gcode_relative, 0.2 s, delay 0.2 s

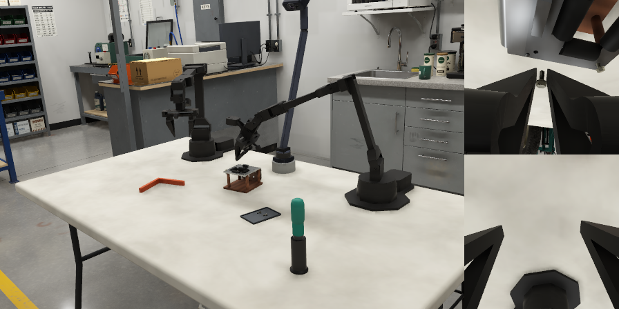R 307 -291 189, 1 1 -100, 60 -80 0, 62. L 238 -34 113, 16 -52 -84, 94 33 -3, 8. Camera 1430 1217 632, -65 -70 -28, -72 69 -6

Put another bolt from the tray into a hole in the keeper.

T2 G91 G1 X-0.5 Y-0.7 Z-2.4 A-0.5 B-0.2 C-0.1 S0.0
